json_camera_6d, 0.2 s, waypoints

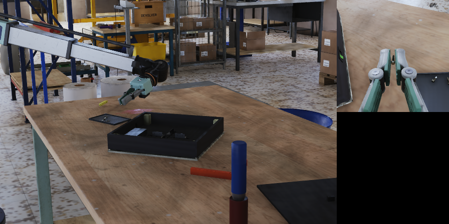R -172 -44 2151, -60 54 -59, -76 -14 64, 6. Base. Camera 583, -2 -97 -25
{"arm": {"position": [-0.172, -0.044, 2.151], "rotation": [-0.261, -0.829, -0.495, -0.758, -0.141, 0.636], "gripper": 0.006}, "base": [0.000, 0.000, 0.000]}

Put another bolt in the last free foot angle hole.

{"arm": {"position": [-0.172, -0.044, 2.150], "rotation": [-0.261, -0.828, -0.496, -0.758, -0.143, 0.637], "gripper": 0.000}, "base": [0.000, -0.054, 0.000]}
